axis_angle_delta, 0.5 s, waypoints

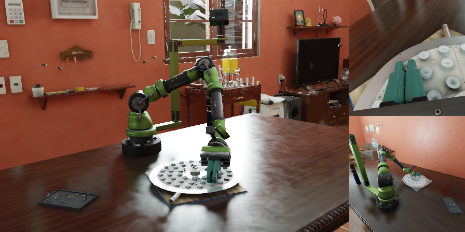R 496 -59 801, 55 -73 -40, -80 -60 -1, 6. Camera 1256 -786 1228, -77 60 -21, 62 79 -3

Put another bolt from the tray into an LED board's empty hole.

position: 0.0 0.0 -0.2; rotation: -0.19 0.59 -0.79 0.2; gripper: 2.1
